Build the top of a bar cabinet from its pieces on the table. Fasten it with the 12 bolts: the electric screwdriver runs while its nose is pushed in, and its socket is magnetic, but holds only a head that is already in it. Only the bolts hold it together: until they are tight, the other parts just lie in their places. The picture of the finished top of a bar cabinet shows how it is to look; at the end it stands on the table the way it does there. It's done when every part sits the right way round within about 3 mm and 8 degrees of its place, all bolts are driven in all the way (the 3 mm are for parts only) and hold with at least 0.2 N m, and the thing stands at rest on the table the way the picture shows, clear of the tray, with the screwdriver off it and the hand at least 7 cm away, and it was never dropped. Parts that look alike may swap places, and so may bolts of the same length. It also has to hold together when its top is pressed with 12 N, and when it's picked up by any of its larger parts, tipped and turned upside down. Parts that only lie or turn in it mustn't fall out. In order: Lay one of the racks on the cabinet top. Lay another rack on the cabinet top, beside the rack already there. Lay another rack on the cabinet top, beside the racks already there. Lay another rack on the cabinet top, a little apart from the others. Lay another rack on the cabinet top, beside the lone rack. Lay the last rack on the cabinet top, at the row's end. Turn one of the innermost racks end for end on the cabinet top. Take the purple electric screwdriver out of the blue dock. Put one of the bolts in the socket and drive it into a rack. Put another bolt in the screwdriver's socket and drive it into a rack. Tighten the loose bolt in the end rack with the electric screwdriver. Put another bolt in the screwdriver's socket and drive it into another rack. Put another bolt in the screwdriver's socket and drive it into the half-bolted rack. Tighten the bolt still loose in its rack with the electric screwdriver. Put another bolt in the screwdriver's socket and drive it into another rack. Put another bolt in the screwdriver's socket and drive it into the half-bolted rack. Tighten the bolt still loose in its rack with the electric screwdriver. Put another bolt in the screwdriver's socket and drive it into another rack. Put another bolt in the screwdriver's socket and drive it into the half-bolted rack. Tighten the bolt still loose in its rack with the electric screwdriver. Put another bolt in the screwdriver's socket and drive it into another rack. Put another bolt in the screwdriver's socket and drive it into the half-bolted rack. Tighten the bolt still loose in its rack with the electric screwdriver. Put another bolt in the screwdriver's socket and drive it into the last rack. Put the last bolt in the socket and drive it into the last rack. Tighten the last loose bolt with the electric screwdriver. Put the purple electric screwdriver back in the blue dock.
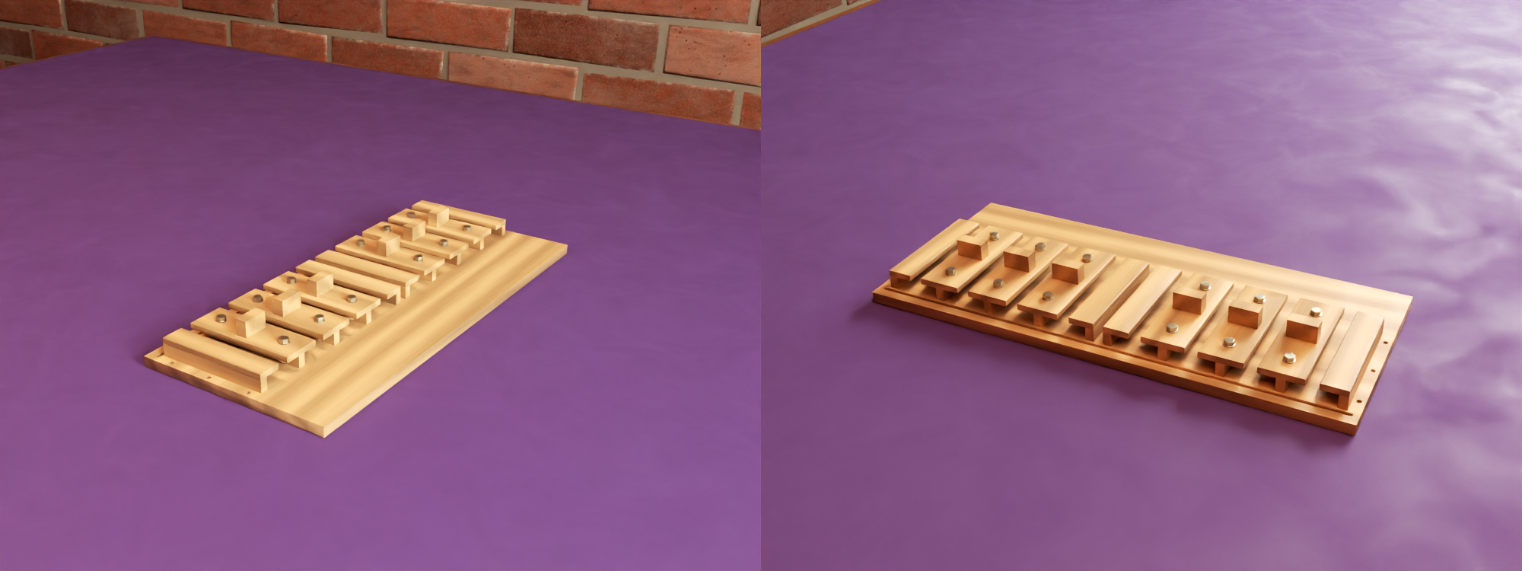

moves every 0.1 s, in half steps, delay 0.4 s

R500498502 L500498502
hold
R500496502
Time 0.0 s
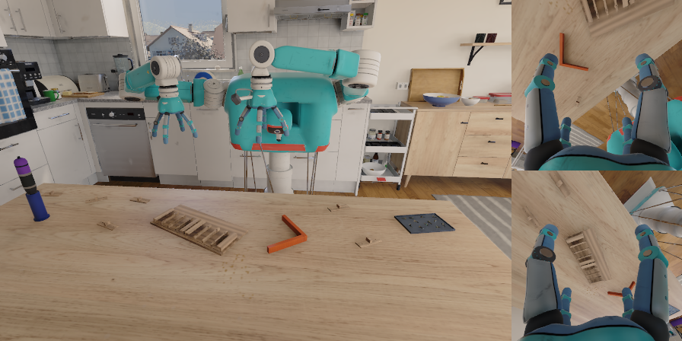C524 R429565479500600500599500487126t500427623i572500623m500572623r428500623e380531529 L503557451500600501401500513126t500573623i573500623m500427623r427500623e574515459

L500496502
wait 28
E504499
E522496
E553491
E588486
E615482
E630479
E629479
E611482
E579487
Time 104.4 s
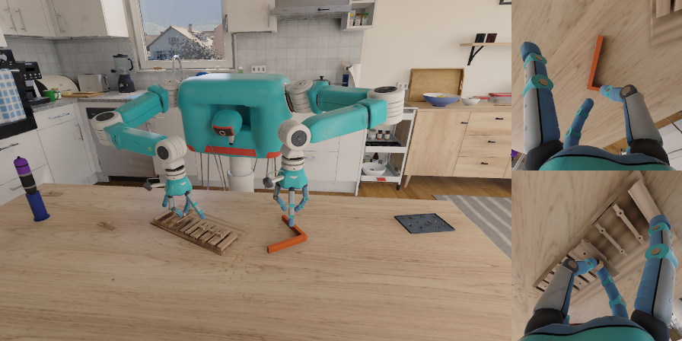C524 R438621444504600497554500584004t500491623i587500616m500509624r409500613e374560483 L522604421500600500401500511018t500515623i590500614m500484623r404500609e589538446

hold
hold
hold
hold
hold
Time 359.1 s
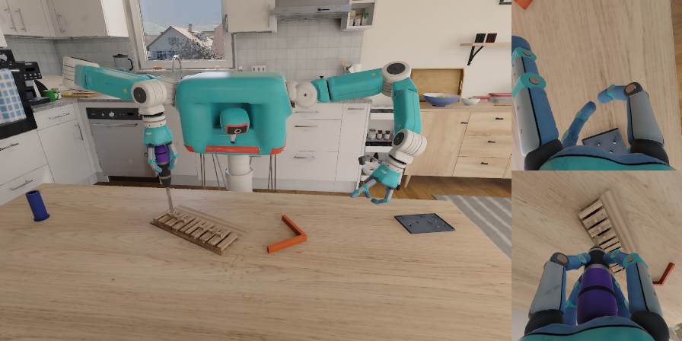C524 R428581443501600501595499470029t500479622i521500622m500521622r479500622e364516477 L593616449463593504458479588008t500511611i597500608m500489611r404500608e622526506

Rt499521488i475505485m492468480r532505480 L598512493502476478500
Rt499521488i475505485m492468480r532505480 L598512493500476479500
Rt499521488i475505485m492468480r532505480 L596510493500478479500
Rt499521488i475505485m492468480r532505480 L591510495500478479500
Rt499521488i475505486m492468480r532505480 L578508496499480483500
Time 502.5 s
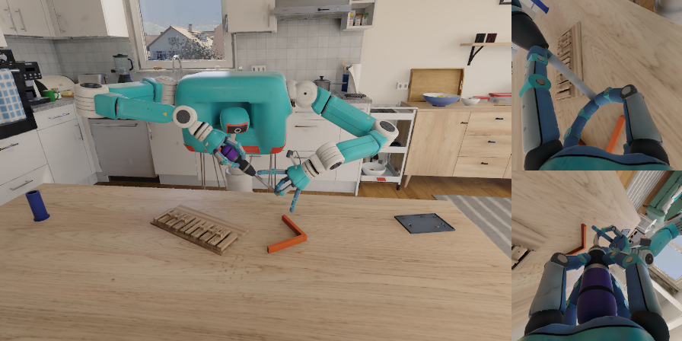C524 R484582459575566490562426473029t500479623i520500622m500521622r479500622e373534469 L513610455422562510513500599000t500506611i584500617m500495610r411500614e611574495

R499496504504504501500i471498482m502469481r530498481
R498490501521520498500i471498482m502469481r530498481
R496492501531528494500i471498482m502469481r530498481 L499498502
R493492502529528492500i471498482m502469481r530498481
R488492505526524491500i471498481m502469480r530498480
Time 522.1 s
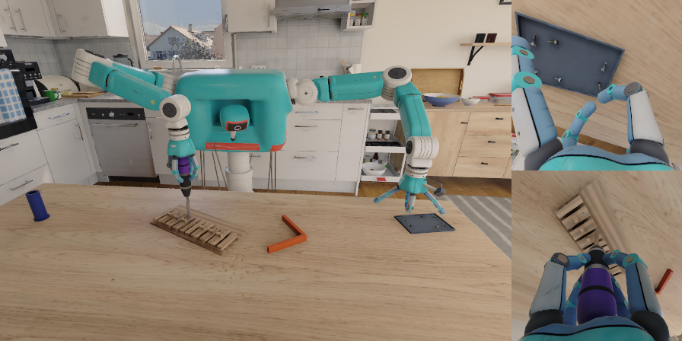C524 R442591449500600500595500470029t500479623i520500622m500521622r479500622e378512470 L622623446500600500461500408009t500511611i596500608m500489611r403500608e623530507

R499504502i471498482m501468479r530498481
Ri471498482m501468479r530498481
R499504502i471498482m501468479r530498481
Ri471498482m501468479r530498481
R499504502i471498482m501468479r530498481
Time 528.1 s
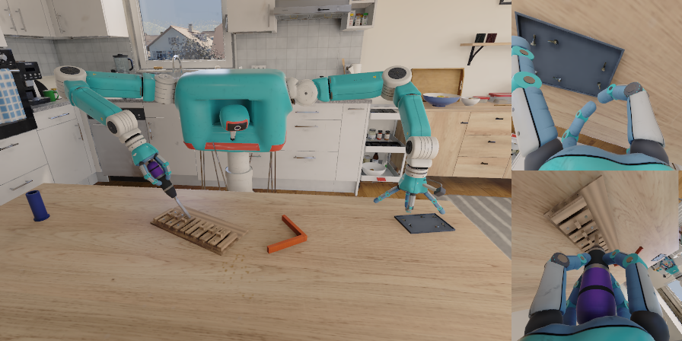C524 R421596455551584483582446480029t500479623i520500622m500521622r479500622e339524503 L622623446500600500461500408009t500511611i596500608m500489611r403500608e623530507

Ri471498482m501468479r530498481
Ri471498482m501468479r530498481
Ri471498482m501468479r530498481
Ri471498482m501468479r530498481
Ri471498482m501468479r530498481
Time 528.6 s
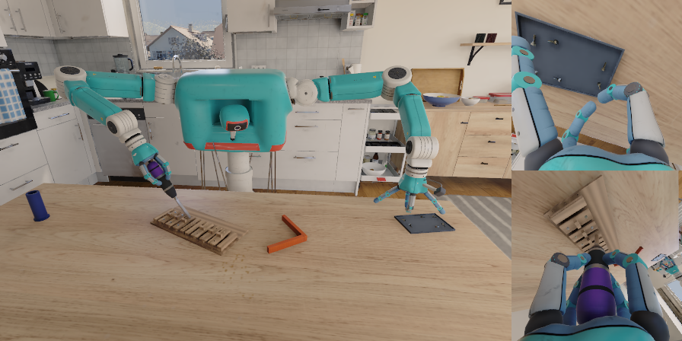C524 R421596455551584483582446480029t500479623i520500622m500521622r479500622e339524503 L622623446500600500461500408009t500511611i596500608m500489611r403500608e623530507

Ri471498482m501468479r530498481
Ri471498482m501468479r530498481
Ri471498482m501468479r530498481
Ri471498482m501468479r530498481
Ri471498482m501468479r530498481
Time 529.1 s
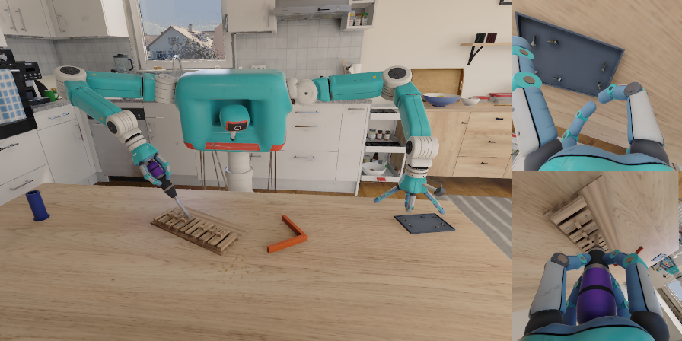C524 R421596455551584483582446480029t500479623i520500622m500521622r479500622e339524503 L622623446500600500461500408009t500511611i596500608m500489611r403500608e623530507

Ri471498482m501468479r530498481
Ri471498482m501468479r530498481
Ri471498482m501468479r530498481
Ri471498482m501468479r530498481
Ri471498482m501468479r530498481
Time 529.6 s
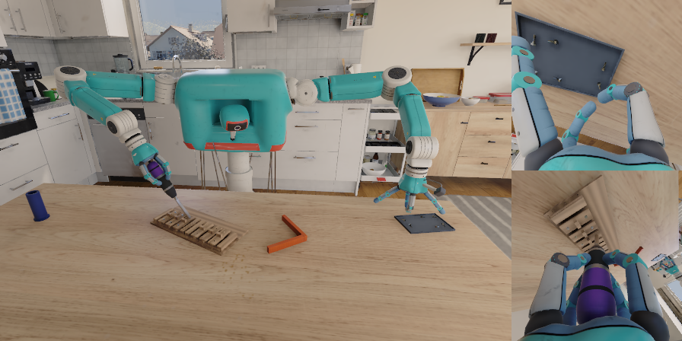C524 R421596455551584483582446480029t500479623i520500622m500521622r479500622e339524503 L622623446500600500461500408009t500511611i596500608m500489611r403500608e623530507

R502496501i471498482m501468479r530498481 L500496500500506500500t500502500m500497500
R499494502i471498482m501468479r530498481 L500496500500514500500
R497488503i471498482m501468479r530498481 L499498502500528500500m500498500
R493480504i471498482m501468479r530498481 L496498505500544500500
R492470500501500502500i471498482m501468479r530498481e500478506 L494496505500556500500
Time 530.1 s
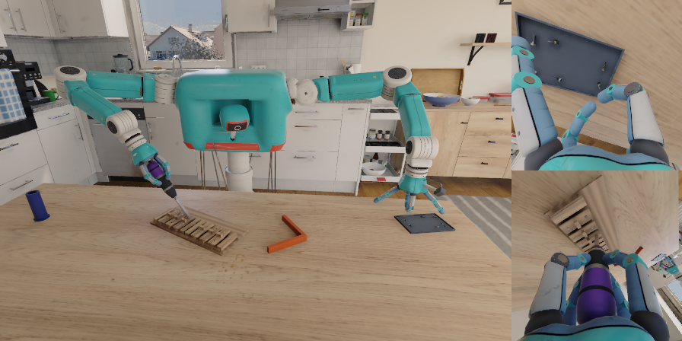C524 R421596455551584483582446480029t500479623i520500622m500521622r479500622e339524503 L622623446500600500461500408009t500511611i596500608m500489611r403500608e623530507

R498464491503500511500i471498482m501468479r530498481 L494494505500560500500
R516462475508502523500i471498482m501468479r530498481 L495498503500554500500
R535462458514504537500i471498482m501468479r530498481 L497500503500540500500
R551462446517506547500i471498482m501468479r530498481 L498498501500524500500
R559466440518506553500i471498482m501468479r530498481
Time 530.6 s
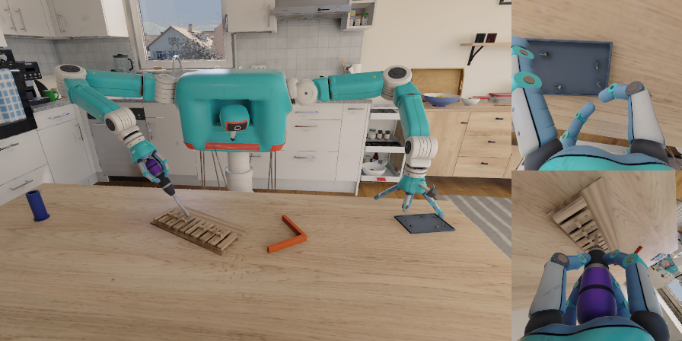C524 R420593456551585484582447480029t500479623i520500622m500521622r479500622e339522504 L621623447500600500434500425013t500513611i596500608m500487611r403500608e623530507

R558476446515506548500i471498482m501468479r530498481e631464403
R542492462511504534500i471498482m501468479r530498481
R523504480505502520500i471498482m501468479r530498481
R507508492i471498482m501468479r530498481
R501506498499500502500i471498482m501468479r530498481
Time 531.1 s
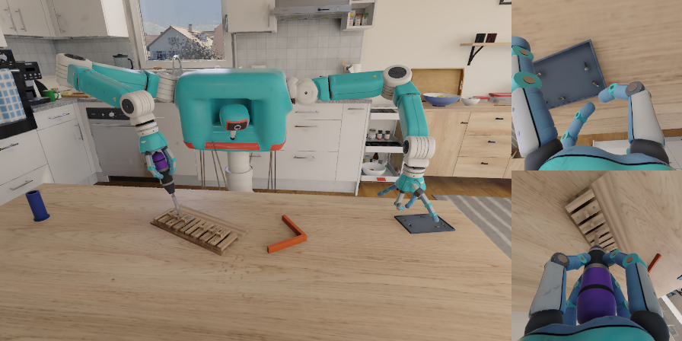C524 R429586444518598494594481472029t500479623i520500622m500521622r479500622e359513482 L620623447500600500414500449013t500513611i596500608m500487611r403500608e623529508

Ri471498482m501468479r530498481
R501496502i471498482m501468479r530498481
Ri471498482m501468479r530498481
Ri471498482m501468479r530498481
Ri471498482m501468479r530498481
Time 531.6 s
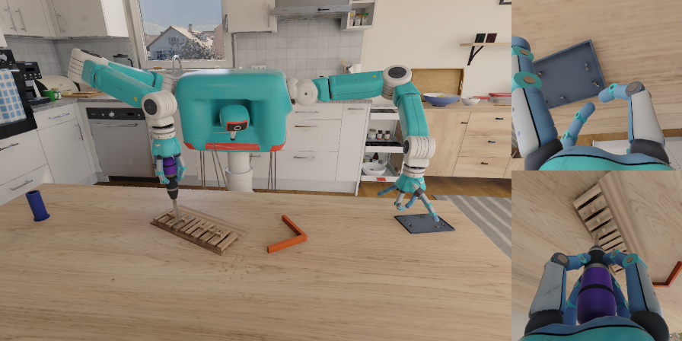C524 R434587438500600499595500470029t500479623i520500622m500521622r479500622e374511472 L620623447500600500414500449013t500513611i596500608m500487611r403500608e623529508

R499494502i471498482m501468479r530498481
Ri471498482m501468479r530498481
Ri471498482m501468479r530498481
Ri471498482m501468479r530498481
Ri471498482m501468479r530498481
Ri471498482m501468479r530498481
Ri471498482m501468479r530498481
Ri471498482m501468479r530498481
Ri471498482m501468479r530498481
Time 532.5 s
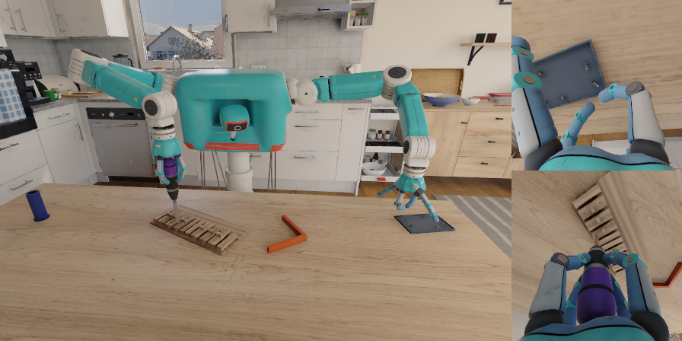C524 R434587438500600499595500470029t500479623i520500622m500521622r479500622e374511472 L620623447500600500414500449013t500513611i596500608m500487611r403500608e623529508

Ri471498482m501468479r530498481
Ri471498482m501468479r530498481
Ri471498482m501468479r530498481
Ri471498482m501468479r530498481
Ri471498482m501468479r530498481
Ri471498482m501468479r530498481
Ri471498482m501468479r530498481
Ri471498482m501468479r530498481
Ri471498482m501468479r530498481
Ri471498482m501468479r530498481
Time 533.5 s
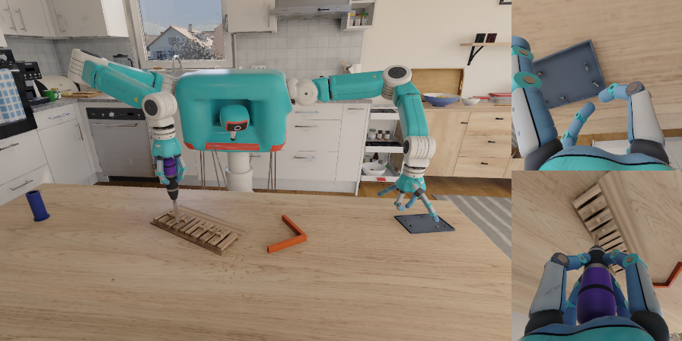C524 R434587438500600499595500470029t500479623i520500622m500521622r479500622e374511472 L620623447500600500414500449013t500513611i596500608m500487611r403500608e623529508

Ri471498482m501468479r530498481
Ri471498482m501468479r530498482
Ri471498482m501468479r530498482
Ri471498482m501468479r530498481 L501496502500502500500t500509500m500491500
R501496502i471498482m501468479r530498481 L506498502500504500500t500517500m500483500
R501498502i471498482m501468479r530498481 L510498503501510498500t500520505m500475508
R501502502i471498482r530498481 L512498503501518496500t500521511m500479511
R499502502i471498482r530498481 L516498503500522494500t500516511m500484510
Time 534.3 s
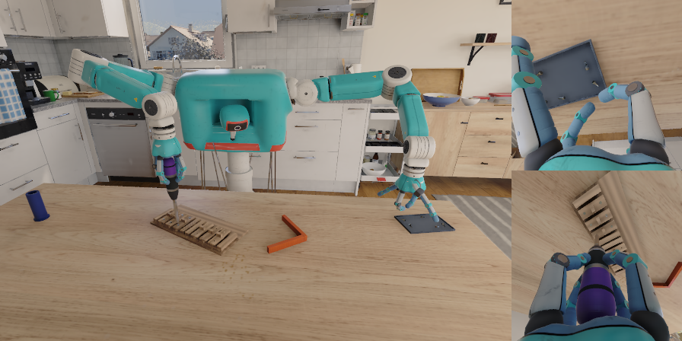C524 R434587438500600499595500470029t500479623i520500622m500521622r479500622e374511472 L620623447500600500414500449013t500513611i596500608m500487611r403500608e623529508

R499502504i471498482r530498481 L518500501500524494500m500491506
R501502504i471498482r530498481 L518500501502524494500
R501502502i471498482r530498481 L518500503502526494500
R500502500i471498482r530498481 L518500503502526494500
R499504502i471498482r530498481 L518498503502524494500
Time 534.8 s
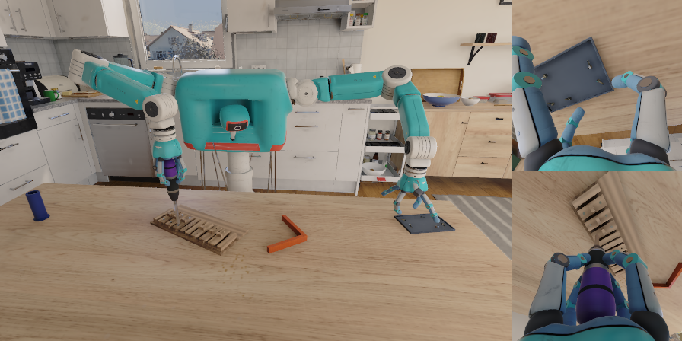C524 R435589438500600499595500470029t500479623i520500622m500521622r479500622e374512472 L623624447503600500409503459064t500539620i596500608m500461621r403500608e623530508

R499506502i471498482r530498481 L515500500501522496500
R499506502i471498482r530498481 L513504500503518497500
R499506502i471498482r530498481 L508510500503512497500
R499506502i471498482r530498481 L504512501501506498500
R499506502i471498482r530498481 L502514501
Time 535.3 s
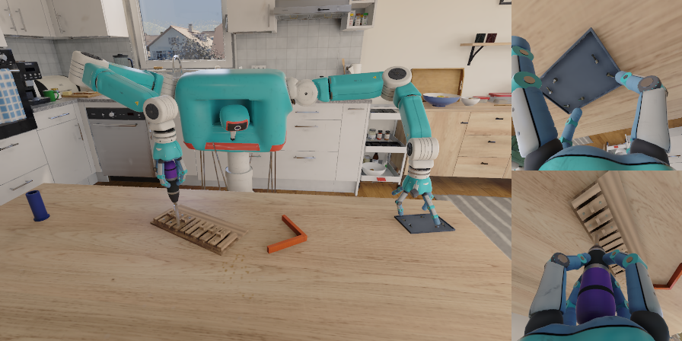C524 R435590439500600499595499470029t500479623i520500622m500521622r479500622e374513472 L628625448508600500402508482073t500543623i596500608m500457623r403500608e623530508

R499504502i471498482r530498481 L502516501
Ri471498482r530498481 L504514501
Ri471498482r530498481 L508506502
Ri471498482r530498481 L510500503
Ri471498482r530498481 L512498501
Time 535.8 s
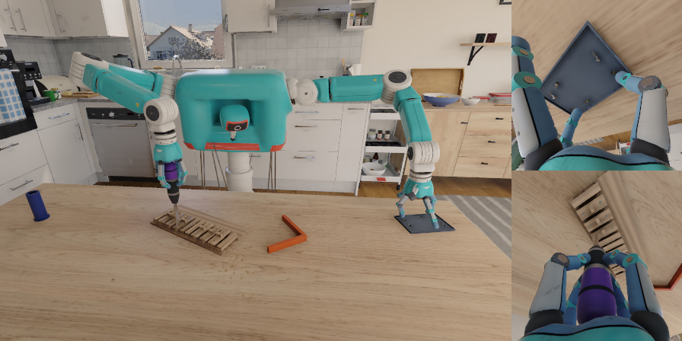C524 R435591439500600499595499470029t500479623i520500622m500521622r479500622e374513471 L630628448511599501401511492073t500543623i596500608m500457623r403500608e623534507

Ri471498482r530498481 L512494501t500499501
Ri471498482r530498481 L508486502
Ri471498482r530498481 L504480501
Ri471498482r530498481 L500480500
Ri471498482r530498481 L500486500
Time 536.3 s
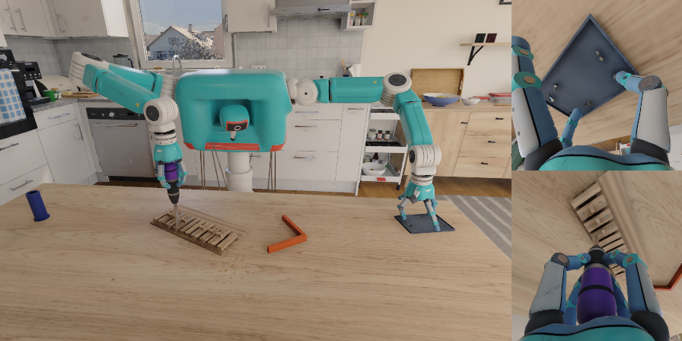C524 R435591439500600499595499470029t500479623i520500622m500521622r479500622e374513471 L632630448510599501401510492073t500543623i596500608m500457623r403500608e623536507

Ri471498482r530498481
Ri471498482r530498481
Ri471498482r530498481 L500496500
Ri471498482r530498481
Ri471498482r530498481
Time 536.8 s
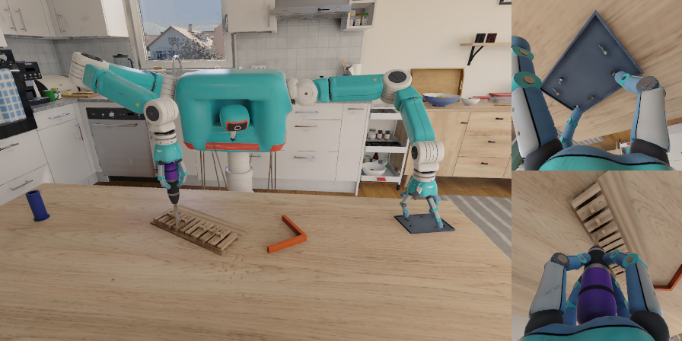C524 R435591439500600499595499470029t500479623i520500622m500521622r479500622e374513471 L633627448511599501401511492072t500542624i596500608m500457623r403500608e623533508

Ri471498482r530498481
Ri471498482r530498481 Lt500499498m500502499
Ri471498482r530498481 L498496501t500493493m500510490
R499504502i471498482r530498481 L496496501499496502500t500489489m500512488
Ri471498482r530498481 L494494500499492502500t500489490m500511490
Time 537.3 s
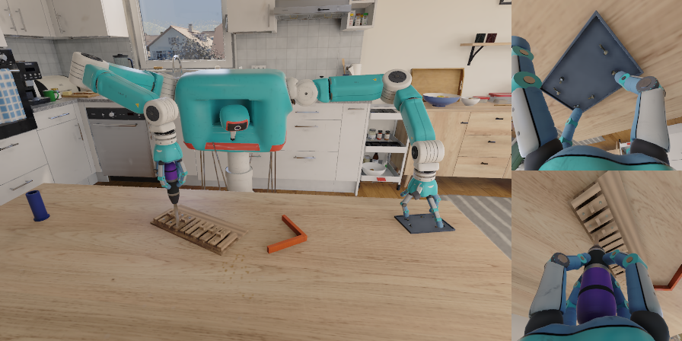C524 R435591439500600499595499470029t500479623i520500622m500521622r479500622e374513471 L633627448511599501401511492072t500542624i596500608m500457623r403500608e623533508

Ri471498482r530498481 L491492502498486501500t500491493m500510495
Ri471498482r530498481 L489492501497484503500t500494497m500511498
Ri471498482r530498481 L489492501498484506500m500511499
R499504502i471498482r530498481 L490492499499484504500t500497500m500513500
Ri471498482r530498481 L489492501499482504500t500495500m500505500
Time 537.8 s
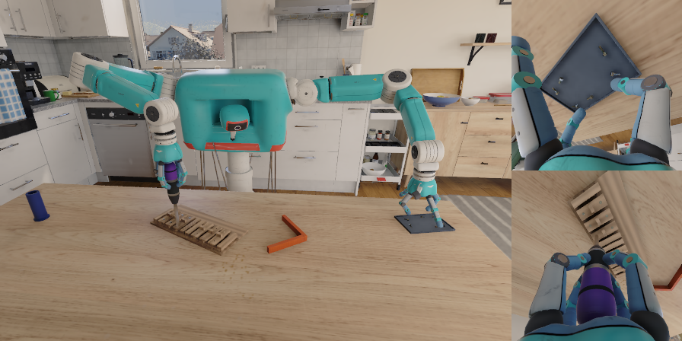C524 R435591439500600499595499470029t500479623i520500622m500521622r479500622e374514471 L632627448510600501401510489050t500532614i596500608m500469613r403500608e623533508

Ri471498482r530498481 L487492500499482504500t500492500m500505500
Ri471498482r530498481 L487492500499482504500t500492500m500501499
R501504502i471498482r530498481 L487492500499484504500t500499498i498500502m500505497r502500502
Ri471498482r530498481 L487492500498484506500t500498497i496500503m500509495r505500504
Ri471498482r530498481 L487492500498484506500t500497497i495500504m500511495r505500504
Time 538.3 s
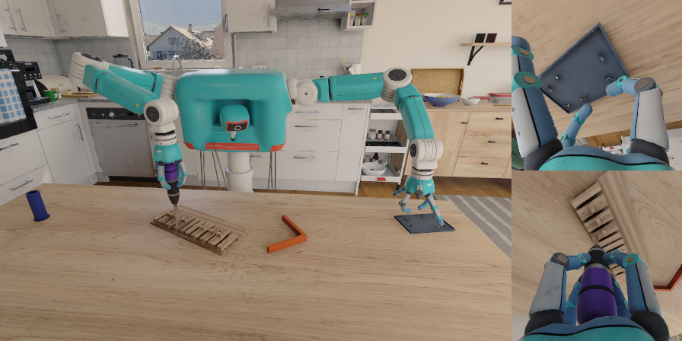C524 R435592439500600499596499470029t500479623i520500622m500521622r479500622e374514471 L629625448506600500404506473028t500525611i596500608m500483612r403500608e623531508

R499504504i471498482r530498481 L489492501499484504500i495500504r505500504
Ri471498482r530498481 L492492500499486502500t500497499i495500504r505500504
Ri471498482r530498481 L494494500499492502500t500497500i495500504m500502500r505500504
R499504502i471498482r530498481 L496496501499496502500t500497500i494500504r506500504
Ri471498482r530498481 Li494500504r506500504
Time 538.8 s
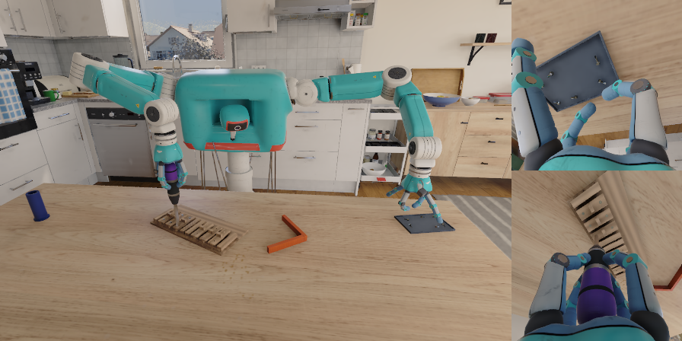C524 R435592439500600499595499470029t500479623i520500622m500521622r479500622e374514471 L626624448502600500409501458014t500518609i593500611m500491608r407500611e623530508

Ri471498482r530498481 L500496500t500499503i508500494m500492505r492500493
Ri471498482r530498481 Lr490500492
Ri471498482r530498481
Ri471498482r530498481 Li504500496r495500496
Ri471498482r530498481
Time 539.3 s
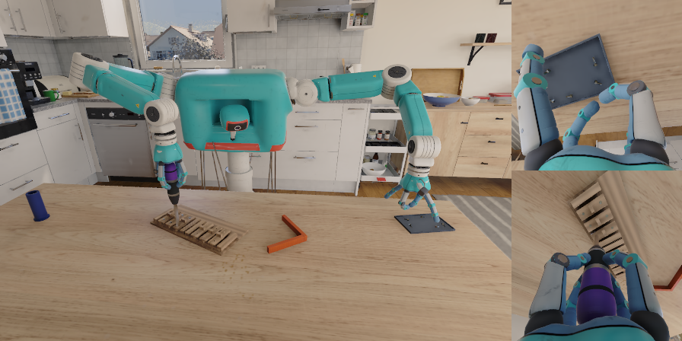C524 R435592439500600499595499470029t500479623i520500622m500521622r479500622e374514471 L624623448500600499412500452005t500513608i586500616m500495606r414500617e623529508

Ri471498482r530498481 Lm500499500
Ri471498482r530498481
Ri471497482r530498481
Ri471497482r530498481
Ri471497482r530498481
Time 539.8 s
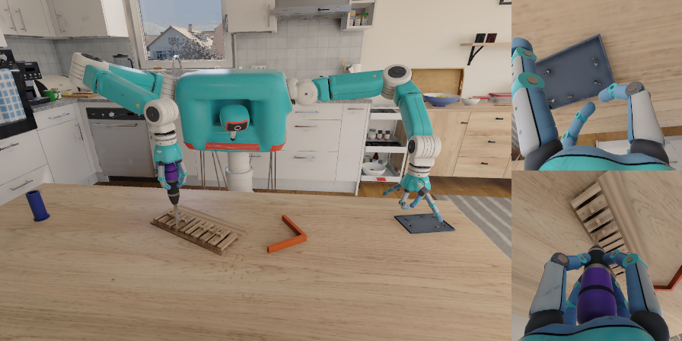C524 R435592439500600499595499470029t500479623i520500622m500521622r479500622e374514471 L624623448500600500412500452012t500513611i595500609m500488611r404500609e623529508

Ri471497482r530497481
Ri471497482r530497481
Ri471497482r530497481
Ri471497482r530497481
Ri471497482r530497481
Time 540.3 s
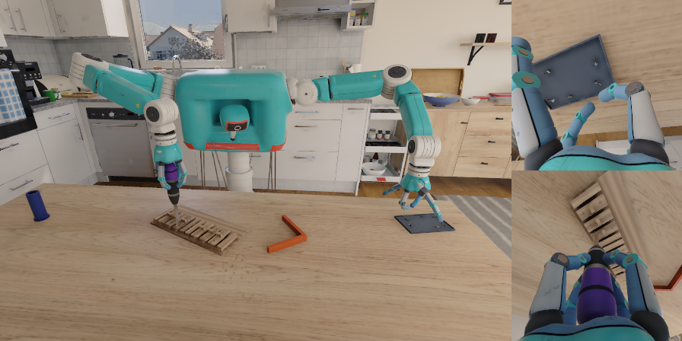C524 R435592439500600499595499470029t500479623i520500622m500521622r479500622e374514471 L624623448500600500412500452013t500513611i596500608m500487611r404500609e623529508

Ri471497482r530497481
Ri471497482r530497481
Ri471497482r530497481
Ri471497482r530497481
Ri471497482r530497481
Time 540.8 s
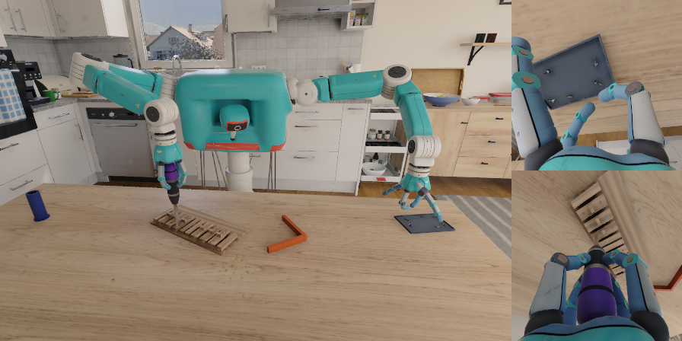C524 R435592439500600499595499470029t500479623i520500622m500521622r479500622e374514471 L624623448500600500412500452013t500513611i596500608m500487611r404500609e623529508

Ri471497482r530497481
Ri471497482r530497481
Ri471497482r530497481
Ri471497482r530497481
Ri471497482r530497481
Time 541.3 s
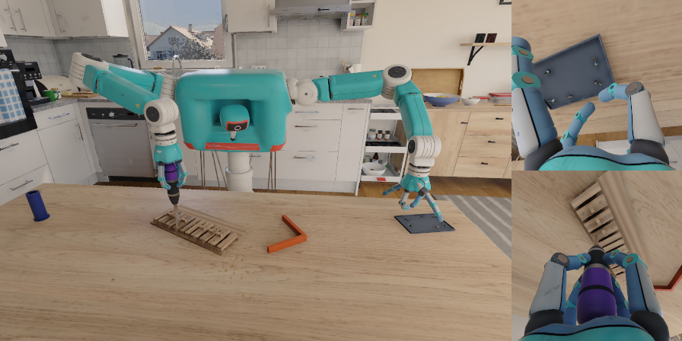C524 R435592439500600499595499470029t500479623i520500622m500521622r479500622e374514471 L624623448500600500412500452013t500513611i596500608m500487611r404500609e623529508

Ri471497482r530497481
Ri471497482r530497481
Ri471497482r530497481
Ri471497482r530497481
Ri471497482r530497481
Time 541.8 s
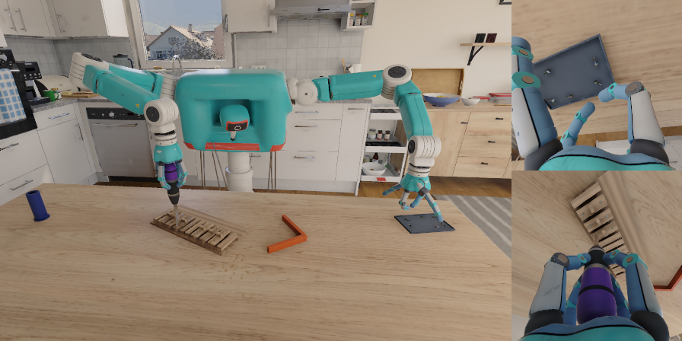C524 R435592439500600499595499470029t500479623i520500622m500521622r479500622e374514471 L624623448500600500412500452013t500513611i596500608m500487611r404500609e623529508

Ri471497482r530497481
Ri471497482r530497481
Ri471497482r530497481
Ri471497482r530497481 L499500502
R499502502502498501500i471497482r530497481 L499506502
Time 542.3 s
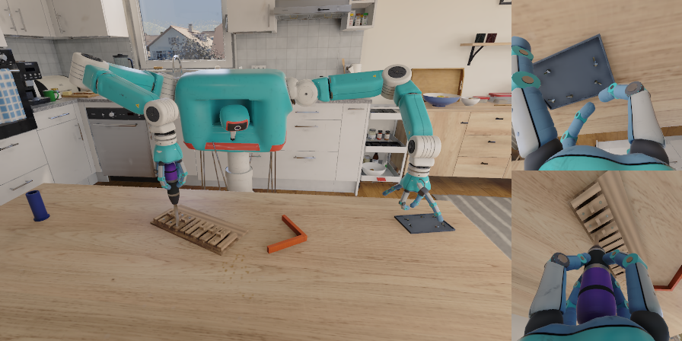C524 R435592439500600499595499470029t500479623i520500622m500521622r479500622e374514471 L624623448500600500412500452013t500513611i596500608m500487611r404500609e623529508

R499500502500496500500i471497482r530497481 L499518502500502500500
R501496502500494500500i471497482r530497481 L500530500500504500500
R494496505497492497500i471497482r530497481 L498534499500504500500
R486496511494494492500t500523487i471497482r530497481 L498530501500504500500
R474498517490496485500i471497482r530497481 L498522501
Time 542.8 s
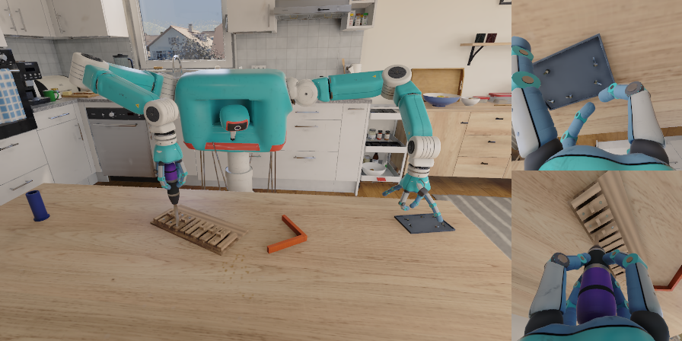C524 R434592439500600499596500470029t500479623i520500622m500521622r479500622e374514471 L624624448500600500412500452013t500513611i596500608m500487611r404500609e623530508

R466502523486498477500i471497482r530497481e431502544 L499516502
R463504527483500474500i471497482r530497481 L503510503
R463506527483500474500i471497482r530497481 L503506503
R464510525483500472500i471497482r530497481 L503504503
R464512523485500473500i471497482r530497481 L504504501
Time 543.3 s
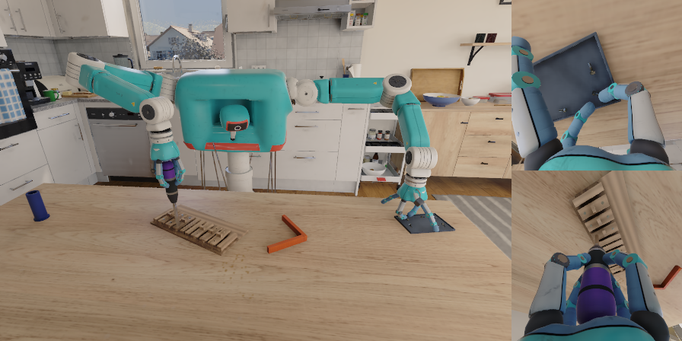C524 R432591440506600494597493475029t500479623i520500622m500521622r479500622e368514475 L624633448500600500411500455013t500513611i596500608m500487611r404500609e623537507

R466514523485500475500i471497482r530497481
R469516522483500474500i471497482r530497481 Lm500499501
R474514517485498479500i471497482r530497481 Lt500501501
R482510511490498485500i471497482r530497481
R492506506495500490500i471497482r530497481 Lm500498502
